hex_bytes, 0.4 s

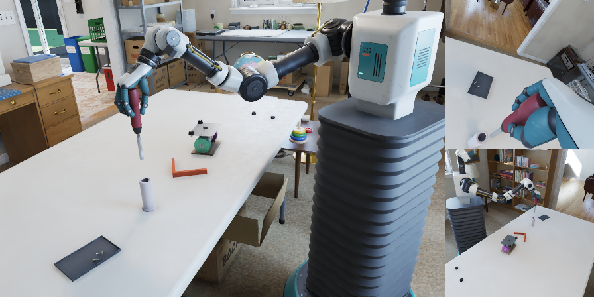R -268 344 1003, -1 100 -9, -81 -6 -58, 21, tips 16 30 124, 24 63 125, 7 68 125, -10 43 56, -22 42 51. Base. Camera 682, -2 43 90, 100 4 0

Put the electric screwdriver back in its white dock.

8038088AD800800800F0D800800800800800800800800800800800800800800800800800800
